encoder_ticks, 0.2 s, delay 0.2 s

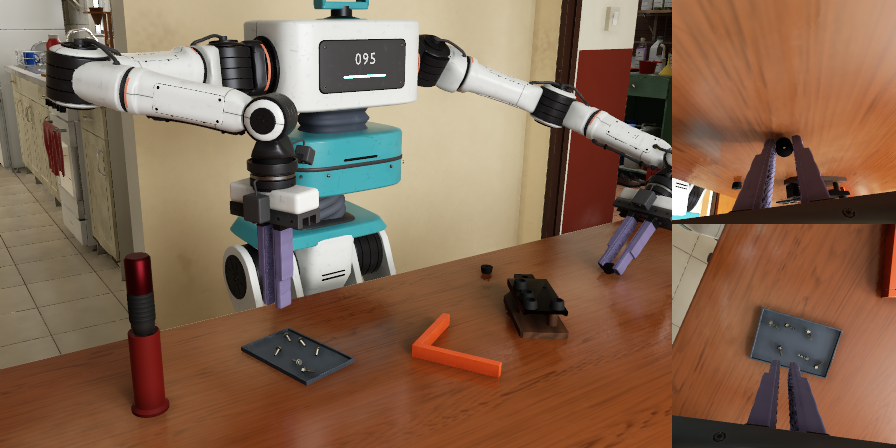R joints 97 72 -106 114 -92 81 -65, 400 -345 98, 1 0 -100, 95 30 1, 12. L joints 54 57 -67 51 -56 86 -111, 472 373 18, -4 -71 -71, 100 -5 0, 22. Torso joints 333. Base. Camera 1196 -792 480, -79 54 -29, 57 82 0
3153,2865,842,3346,1003,2965,1304,12,2666,2700,1283,2626,1415,3022,789,22,333,0,0,2048

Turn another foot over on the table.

3153,2865,842,3346,1004,2965,1304,12,2743,2778,1214,2923,1180,2908,1066,17,333,0,0,2048
